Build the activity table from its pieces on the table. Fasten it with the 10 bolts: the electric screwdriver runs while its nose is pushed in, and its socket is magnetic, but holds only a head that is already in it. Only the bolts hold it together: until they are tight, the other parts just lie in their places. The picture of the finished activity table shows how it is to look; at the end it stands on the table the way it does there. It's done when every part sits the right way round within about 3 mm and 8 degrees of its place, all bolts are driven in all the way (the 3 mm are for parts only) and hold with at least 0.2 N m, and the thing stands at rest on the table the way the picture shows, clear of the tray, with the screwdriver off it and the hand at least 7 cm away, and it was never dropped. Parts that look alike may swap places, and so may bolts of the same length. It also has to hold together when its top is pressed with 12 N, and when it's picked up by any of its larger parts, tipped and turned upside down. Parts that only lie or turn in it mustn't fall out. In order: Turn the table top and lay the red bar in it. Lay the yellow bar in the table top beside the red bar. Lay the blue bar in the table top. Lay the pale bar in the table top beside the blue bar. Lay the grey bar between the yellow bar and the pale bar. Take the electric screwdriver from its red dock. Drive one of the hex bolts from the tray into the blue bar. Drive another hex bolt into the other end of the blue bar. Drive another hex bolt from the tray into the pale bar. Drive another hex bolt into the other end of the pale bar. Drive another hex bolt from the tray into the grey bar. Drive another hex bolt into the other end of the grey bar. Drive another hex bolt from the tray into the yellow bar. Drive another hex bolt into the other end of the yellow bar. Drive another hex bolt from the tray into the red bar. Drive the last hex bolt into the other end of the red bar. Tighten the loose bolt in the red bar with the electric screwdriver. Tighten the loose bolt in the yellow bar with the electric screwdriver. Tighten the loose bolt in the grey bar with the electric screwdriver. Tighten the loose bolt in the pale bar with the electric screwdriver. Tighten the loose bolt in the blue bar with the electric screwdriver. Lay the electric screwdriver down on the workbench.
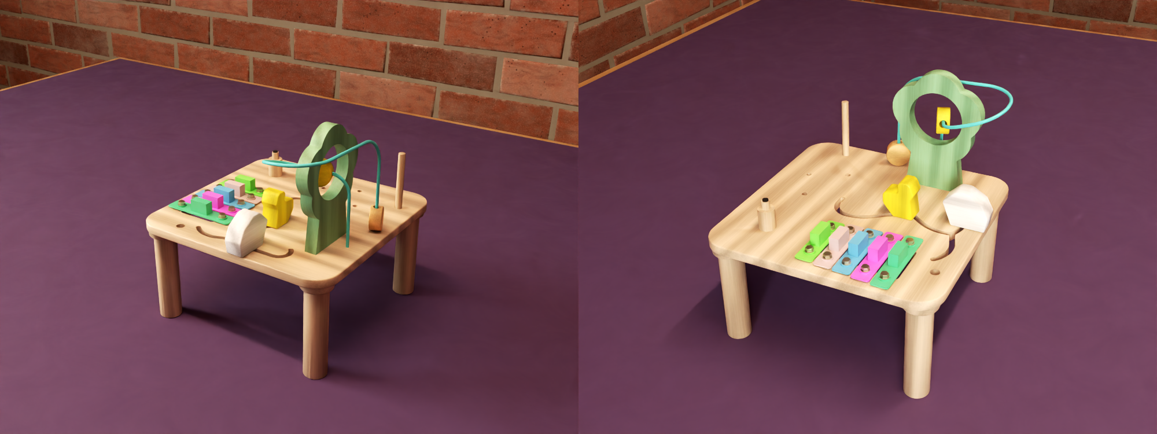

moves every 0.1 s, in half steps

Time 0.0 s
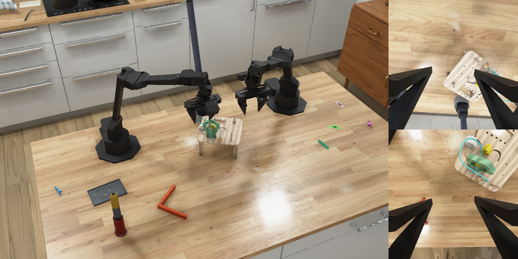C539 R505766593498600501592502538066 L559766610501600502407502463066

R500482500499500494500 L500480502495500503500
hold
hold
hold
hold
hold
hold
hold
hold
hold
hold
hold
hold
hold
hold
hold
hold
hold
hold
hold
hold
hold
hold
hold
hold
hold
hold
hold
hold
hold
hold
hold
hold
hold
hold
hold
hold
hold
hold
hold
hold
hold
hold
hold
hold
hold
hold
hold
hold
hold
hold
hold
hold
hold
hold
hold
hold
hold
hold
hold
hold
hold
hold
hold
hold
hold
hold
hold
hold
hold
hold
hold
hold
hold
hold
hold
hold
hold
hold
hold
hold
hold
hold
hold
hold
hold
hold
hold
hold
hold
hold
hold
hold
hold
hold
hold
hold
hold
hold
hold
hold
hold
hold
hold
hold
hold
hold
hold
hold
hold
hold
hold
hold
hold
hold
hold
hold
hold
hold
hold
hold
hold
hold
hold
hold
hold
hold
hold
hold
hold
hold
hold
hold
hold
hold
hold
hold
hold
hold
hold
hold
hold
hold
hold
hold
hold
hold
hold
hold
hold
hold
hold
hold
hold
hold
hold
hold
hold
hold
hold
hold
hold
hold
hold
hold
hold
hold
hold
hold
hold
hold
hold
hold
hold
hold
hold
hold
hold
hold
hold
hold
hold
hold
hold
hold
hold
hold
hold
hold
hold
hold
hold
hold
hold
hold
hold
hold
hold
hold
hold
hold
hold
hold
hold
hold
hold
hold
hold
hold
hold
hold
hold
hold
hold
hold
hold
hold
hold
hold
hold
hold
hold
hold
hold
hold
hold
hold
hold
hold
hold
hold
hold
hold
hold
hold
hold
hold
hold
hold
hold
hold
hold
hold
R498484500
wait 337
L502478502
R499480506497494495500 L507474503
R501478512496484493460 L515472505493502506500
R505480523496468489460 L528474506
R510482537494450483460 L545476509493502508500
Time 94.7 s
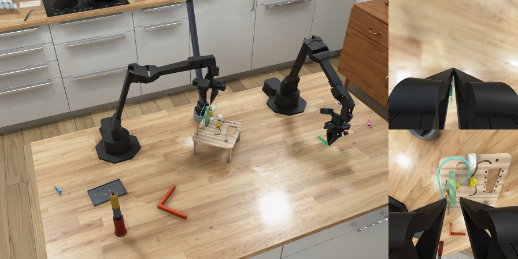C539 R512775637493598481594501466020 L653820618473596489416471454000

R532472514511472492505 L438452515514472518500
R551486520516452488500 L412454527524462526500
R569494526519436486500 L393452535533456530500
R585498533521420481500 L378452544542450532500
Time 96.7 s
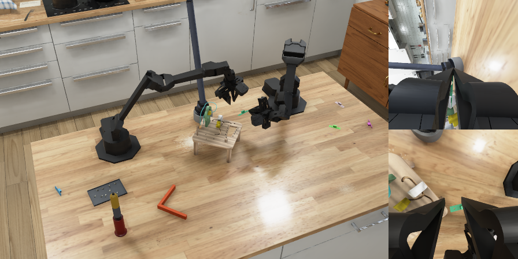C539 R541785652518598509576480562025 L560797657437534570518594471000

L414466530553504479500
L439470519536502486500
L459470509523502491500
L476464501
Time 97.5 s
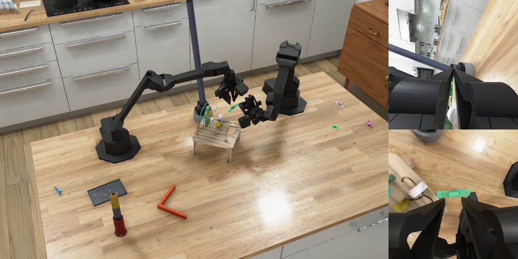C539 R541785652518598509576480562025 L550790660441523578528596493000

L491464498
hold
hold
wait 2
R501486506
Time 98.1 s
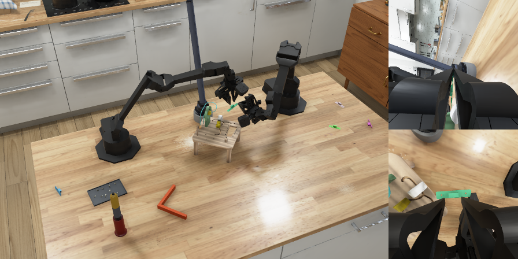C539 R541785652518598509576480562025 L549789660441523578528596492000

hold
hold
hold
hold
hold
hold
hold
hold
hold
hold
hold
hold
hold
hold
hold
hold
hold
hold
hold
hold
hold
hold
hold
hold
L496476499
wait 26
R501486506
R502492508
R502500510
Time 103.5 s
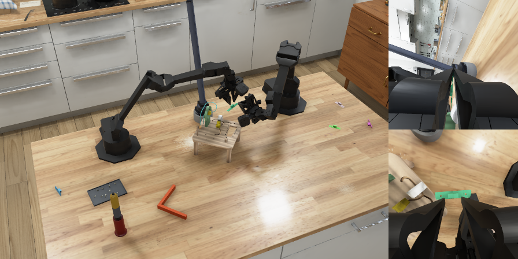C539 R541786653519598509576480562025 L549789660441524578528596492000

R502508510
R504514511
R504510509
R504506509
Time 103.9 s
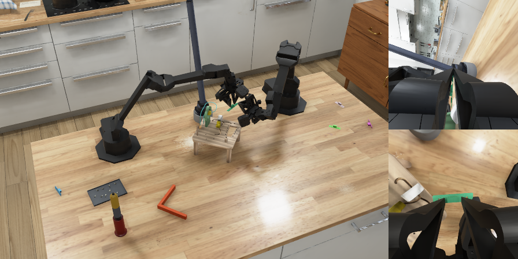C539 R542790653519598509576480562025 L549789660441524578528596492000

hold
hold
hold
R499488506501498496475
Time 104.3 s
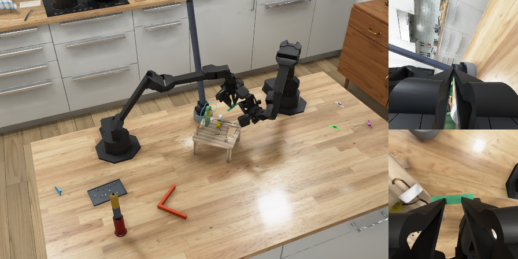C539 R542790653519598509576480562025 L549789660441524578528596492000

hold
hold
hold
hold
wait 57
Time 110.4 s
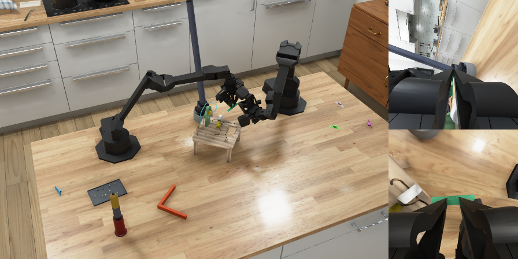C539 R542791653519598509576479562017 L549789660442524578528596492000

L496476499495500505514
L496476499495500505510
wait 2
R499476506 L497480496
R497466507501500494500 L502484489496500503500
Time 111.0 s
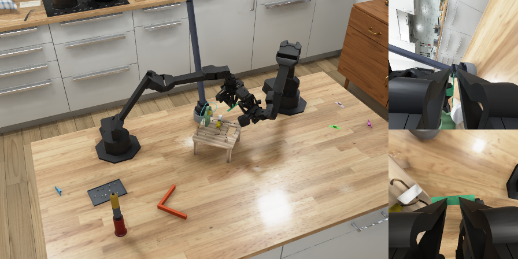C539 R542791653519598509576480562017 L549789660442524578528596492010

R496458511502500489500 L508486482498500500500
R493458516502502489500 L517484474
R490454512504506491500 L526484470494498501500
R492440500507516492500 L537482474487498505500
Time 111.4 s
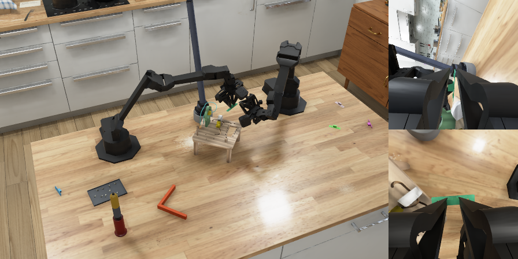C539 R541792654519598509576480561017 L551788658442524578529595492010

R496438480509532496500 L549484479476498511500
R499448457513552503500 L567490486463500516500
R505456436516572509500 L586496490451502519500
R507462419519586512500 L607508492441506519500
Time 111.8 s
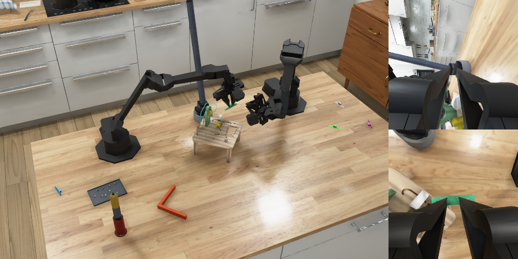C539 R540789651516598510589481541017 L560789656441531574522595478010

R504482413520592516500 L621514493434508518500
R500504414520592518500 L634516494430512517500
R500520422518586519500 L638516497430516515500
R500530434515574515500 L643516500431522511500
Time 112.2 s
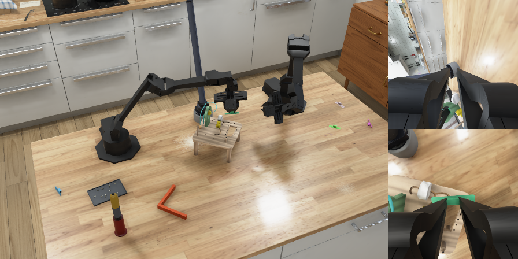C539 R540790638511599513599491490017 L580793655441550564510583444010

R499538449511558514500 L643516500432526508500
R503536467508538507500 L645516500433530504500
R504530481 L647514498435532501500
R506522489 L648514495438536499500
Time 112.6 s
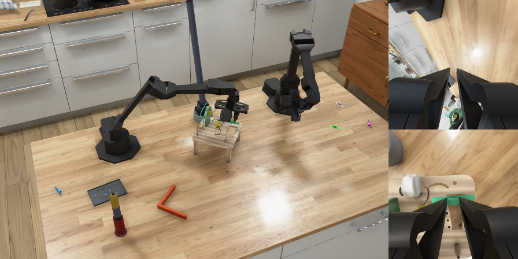C539 R540798631507599515593498465017 L602797654447568552494558418010

R505514493502502498500 L648514493442540496500
R505506495 L647512491445544493500
L647512489447546491500
L649514487451548490500
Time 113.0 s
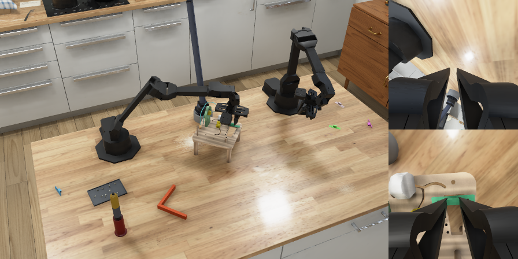C539 R541801630507599515593499464017 L625801654459581541473532409010

L652516486456552487500
L655518488460554484500
L657518489466556483500
L656516492472558481500
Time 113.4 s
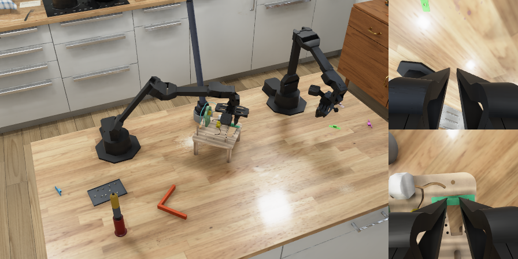C539 R541801630507599515593499464017 L647805653475591532447515417010

L656512492475560481500
L654512492482562481500
L655510490486564481500
L655510490492564479500
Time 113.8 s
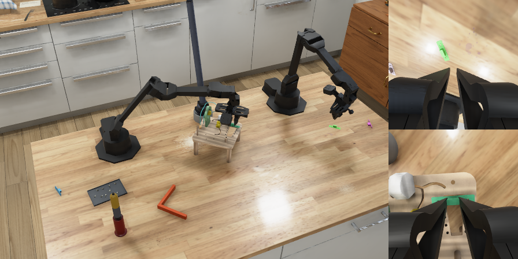C539 R541801630507599515593499464017 L670808653492596528422512439010

L657508489495566478500
L658508491502566479500
L658508491506566480500
L650506495510562479500
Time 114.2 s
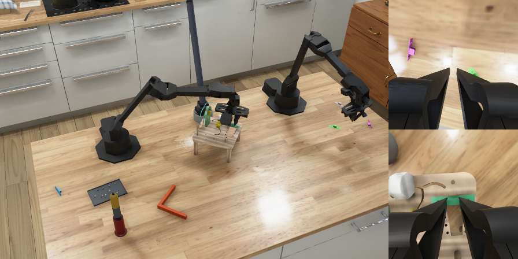C539 R541801630507599515593499464017 L693811652511595528406519472010

L638504495512556481500
L620500495513548485500
L597498494512538487500
L571498495508528490500
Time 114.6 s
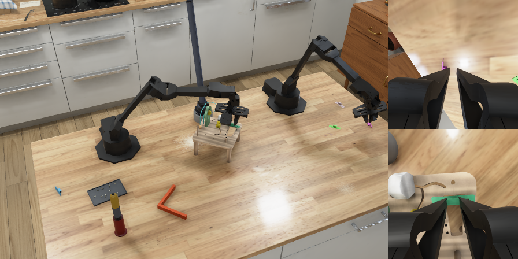C539 R541801630507599515593499464017 L712814652526592530404526502010

L549500498
L529508502501508496500
L520514506
L516516507
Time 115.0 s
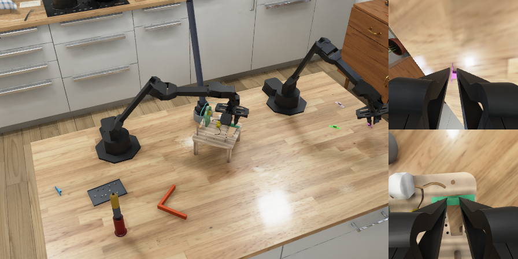C539 R541801630507599515593499464017 L716817653529591531404528509010

L514514509
L510508508
L509502506
L507498505
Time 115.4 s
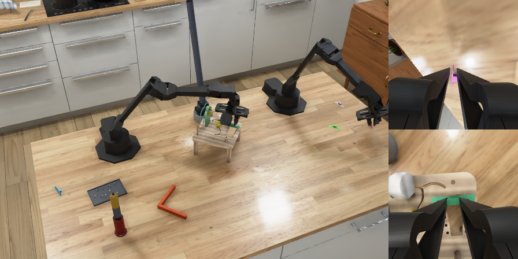C539 R541801630507599515593499464017 L717820653529591530404528510010

hold
hold
hold
hold
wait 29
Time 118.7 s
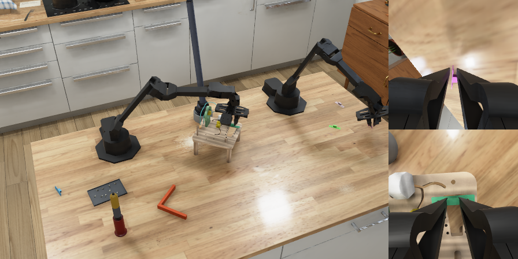C539 R541802630507599515593499464017 L717820654529591530404528510010

hold
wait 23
R504488497504500497500 L507496503
R505492495507500496500 L509504504
R507492494510502498500 L512512508
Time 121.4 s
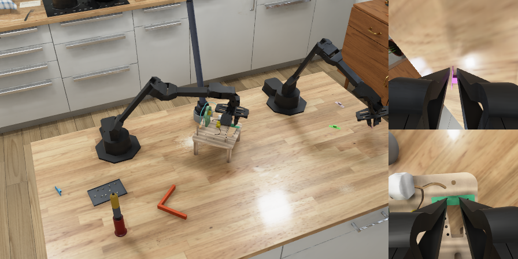C539 R541802631506598517593500464017 L718821654529591530404528510010

R509488492512502498500 L515520511
R511486494510502498500 L515518511
R511486496 L514512507
R509488496 L509504504
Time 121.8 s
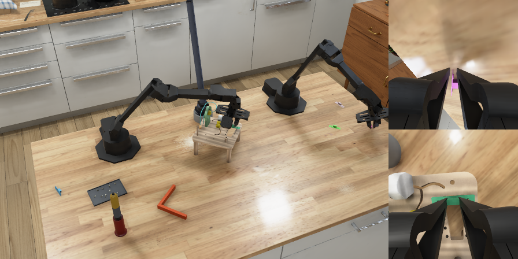C539 R541803630505598522593503463017 L719825655529591530404528510010

R505488497
hold
R503488495
L507494503500498498490
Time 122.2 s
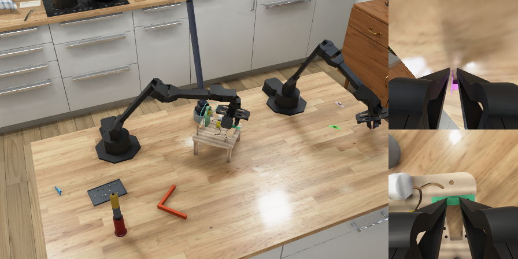C539 R541803630506597522593503463017 L719825655529591530404528510009

hold
hold
hold
hold
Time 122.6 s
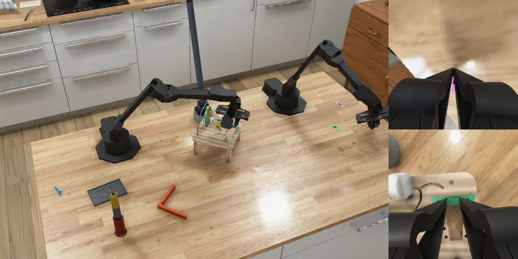C539 R541803630506597522593503463017 L719825655529591531404528510000

hold
hold
hold
hold
hold
hold
hold
hold
hold
hold
hold
hold
hold
hold
hold
hold
hold
L506492501
hold
hold
hold
hold
hold
hold
hold
hold
hold
hold
hold
hold
hold
hold
R501486496
hold
R501488496
R502490498
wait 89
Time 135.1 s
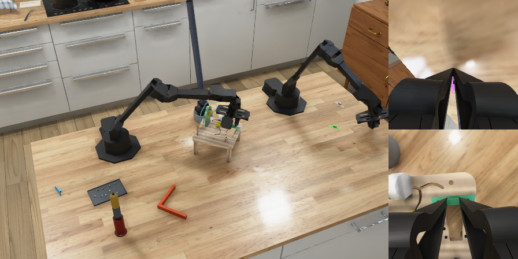C539 R541803630506597522593502463017 L719825655529591531404528510000

hold
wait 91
R500490498500500498515
R500490498500500498506
R502488498
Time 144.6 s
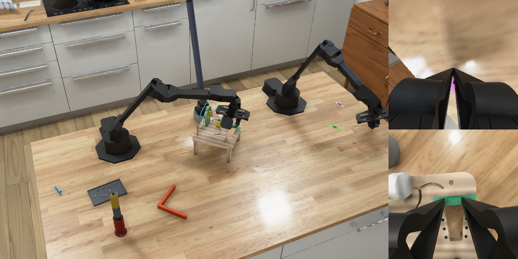C539 R541803630506597522593502463026 L719825655529590531404528510000

R504470497501500494500 L505478497497500496500
R507448496500502490500 L509462494495500495500
R507432492 L509446492
R506420489 L507432492
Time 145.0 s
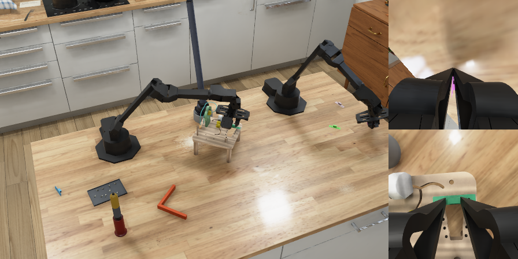C539 R541802630506597522593503463023 L718825655528591531404527510000

R507416484499506488500 L499428488491500496500
R510420478499510486505 L485436485489502498500
R523416464500524480500 L465448479485504505500
R539410451500538471500 L443458473482504512500
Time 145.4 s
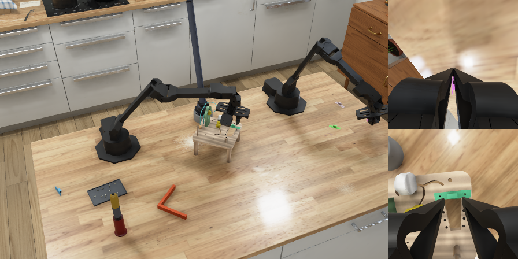C539 R542798628508597522591502459028 L716819655527592529404525509000

R554404436501552465497 L415466467475504519500
R562400424502560461500 L394468463471504527500
R557402429502556463500 L377468459468504531500
R545412443503544467500 L366468457467502536500
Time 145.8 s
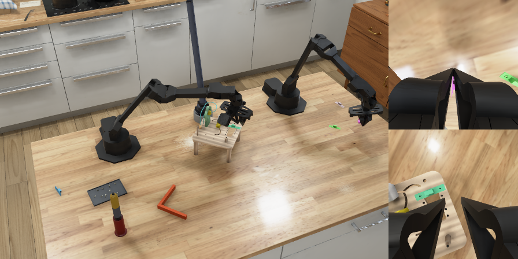C539 R550791619525595518575492434025 L701818651513598518401511508000

R532442469501528477500 L359468454469502537500
R519476492499512488500 L355468453469500539500
R513492503499504494500 L353468453469500539500
R510502508 L354470457471498539500
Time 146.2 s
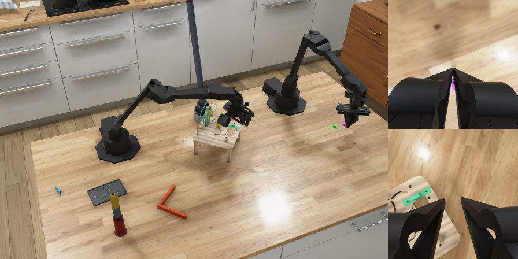C539 R553789614532593515566489426025 L679816644491599503401490508000

R508508511501498496500 L356470457472498541500
R508504509 L356470457474498540500
R506502507 L356470457476496540500
L358470458478494539500
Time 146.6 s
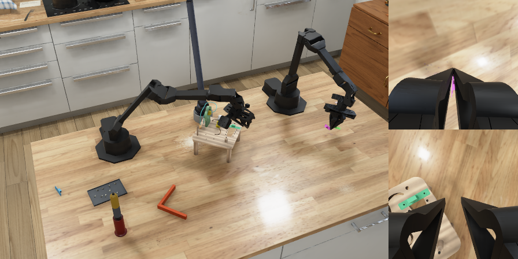C539 R554792615533593515566489426025 L657814638468594491405469508000

R503492505 L358468458480492541500
L360468458482490541500
R503488505 L358466456482490541500
L356466457484488540500
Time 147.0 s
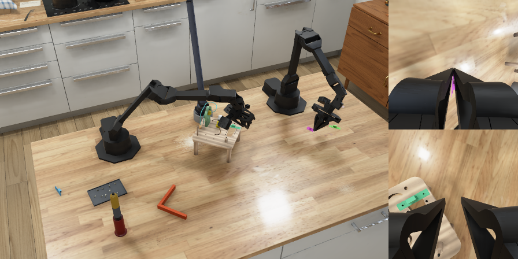C539 R554793615533593515566489426025 L635811632449584482414449507000

L356468459488488541500
L355474461492486540500
L357474461494486540500
L359474460494484540500
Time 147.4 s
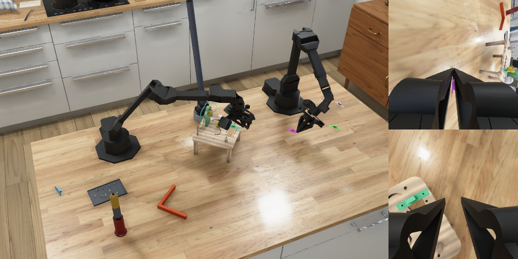C539 R554793615533593515566489426025 L613808627433570475427432505000

L359474460496484540500
L359474462498482539500
L359474462500484539500
L359476462500484537500
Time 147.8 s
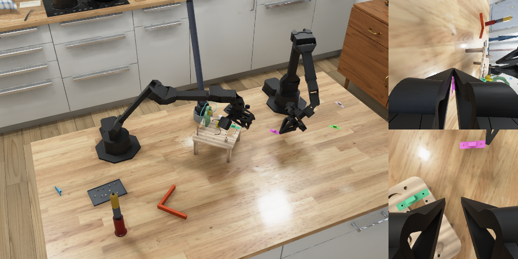C539 R554794615532593515566489426025 L591805621423555468442418500000

L365474459501484535500
L372470457500484531500
L389468460501484526500
L408466460499486523500
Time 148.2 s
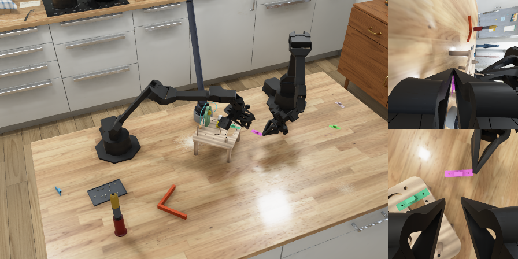C539 R554794615532593515566489426025 L571803616417542463457410494000

L434462467498488519500
L455458473495492513500
L473454479494494509500
L482454483
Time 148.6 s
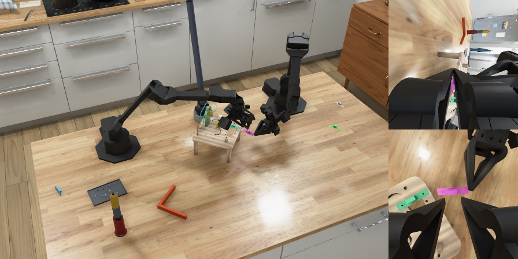C539 R554794615532593515566489426025 L563800613417537459464407491000

L487454486
L487452488
L490454490
L492458491492502502500
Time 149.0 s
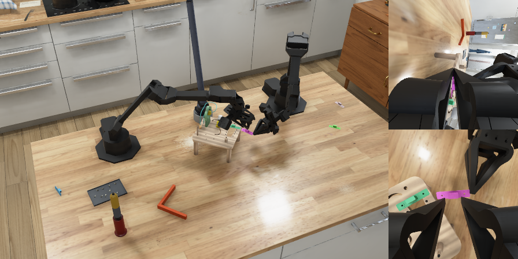C539 R554794615532593515566489426025 L562798612417536458465407489000

hold
hold
L494464493
hold
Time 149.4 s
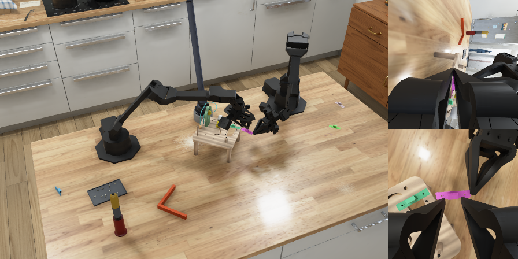C539 R554794615532593515566489426025 L561797612417537459464407489000

hold
hold
hold
hold
hold
hold
hold
hold
hold
L494468493
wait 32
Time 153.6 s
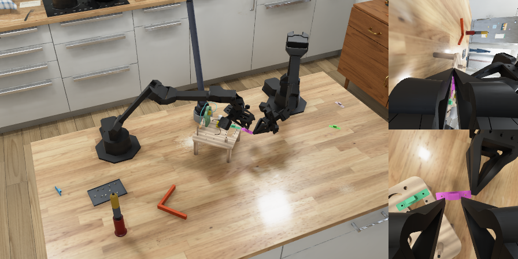C539 R554794615532593515566489426025 L561797611417537459464407490000

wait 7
R508486507
R514492507
R516496509
R516494509
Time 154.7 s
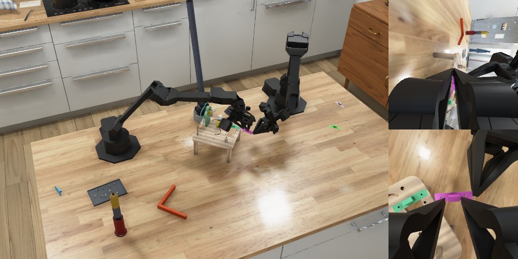C539 R555796615531594516567490426025 L561797611417537459464407490000

R514486509
R512482508499500494475
hold
hold
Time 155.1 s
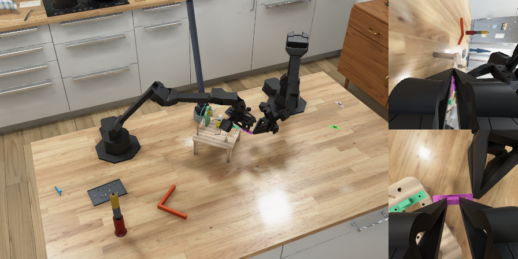C539 R555797616531594515567490426017 L561797612417537459464407490000

hold
hold
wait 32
L497470495493500504514
L497470495493500504510
